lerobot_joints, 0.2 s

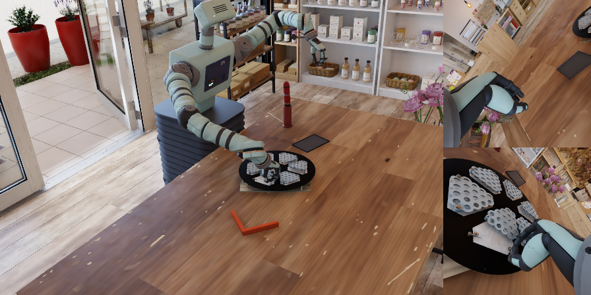R joints 71 59 -66 54 144 -75 -55, 612 -326 40, -1 -3 -100, 30 95 -3, 0, tips 14 31 91, 16 45 92, 5 38 54. L joints 58 105 -28 121 114 -76 55, 469 333 295, 0 0 -100, -98 18 0, 10, tips 13 -27 105, 18 -51 105, 3 -50 105. Torso joints 188. Base. Camera 1396 -1573 1007, -55 68 -48, 80 60 -7
{"right_j1.pos": 70.8, "right_j2.pos": 59.3, "right_j3.pos": -66.2, "right_j4.pos": 53.8, "right_j5.pos": 144.0, "right_j6.pos": -75.0, "right_j7.pos": -55.4, "right_grip.pos": 0, "right_thumb_x.pos": 14.4, "right_thumb_y.pos": 31.1, "right_thumb_z.pos": 90.6, "right_index_x.pos": 15.9, "right_index_y.pos": 44.7, "right_index_z.pos": 92.1, "right_middle_x.pos": 5.5, "right_middle_y.pos": 37.7, "right_middle_z.pos": 54.1, "left_j1.pos": 57.6, "left_j2.pos": 105.3, "left_j3.pos": -28.0, "left_j4.pos": 121.5, "left_j5.pos": 114.1, "left_j6.pos": -75.8, "left_j7.pos": 54.6, "left_grip.pos": 13, "left_thumb_x.pos": 12.9, "left_thumb_y.pos": -27.5, "left_thumb_z.pos": 104.9, "left_index_x.pos": 17.9, "left_index_y.pos": -50.6, "left_index_z.pos": 105.3, "left_middle_x.pos": 3.4, "left_middle_y.pos": -50.3, "left_middle_z.pos": 105.1, "t1.pos": 188.3, "forward.pos": 0.0, "left.pos": 0.0, "turn_left.pos": 0.0}

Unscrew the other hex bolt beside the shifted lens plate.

{"right_j1.pos": 70.7, "right_j2.pos": 59.2, "right_j3.pos": -66.3, "right_j4.pos": 53.7, "right_j5.pos": 143.8, "right_j6.pos": -75.1, "right_j7.pos": -55.5, "right_grip.pos": 0, "right_thumb_x.pos": 14.9, "right_thumb_y.pos": 35.5, "right_thumb_z.pos": 88.2, "right_index_x.pos": 16.6, "right_index_y.pos": 40.2, "right_index_z.pos": 89.9, "right_middle_x.pos": 5.5, "right_middle_y.pos": 37.2, "right_middle_z.pos": 54.3, "left_j1.pos": 57.7, "left_j2.pos": 105.2, "left_j3.pos": -28.0, "left_j4.pos": 121.5, "left_j5.pos": 114.2, "left_j6.pos": -75.9, "left_j7.pos": 54.7, "left_grip.pos": 13, "left_thumb_x.pos": 12.8, "left_thumb_y.pos": -27.6, "left_thumb_z.pos": 104.9, "left_index_x.pos": 18.1, "left_index_y.pos": -51.0, "left_index_z.pos": 105.0, "left_middle_x.pos": 3.4, "left_middle_y.pos": -50.4, "left_middle_z.pos": 105.2, "t1.pos": 188.2, "forward.pos": 0.0, "left.pos": 0.1, "turn_left.pos": 0.0}
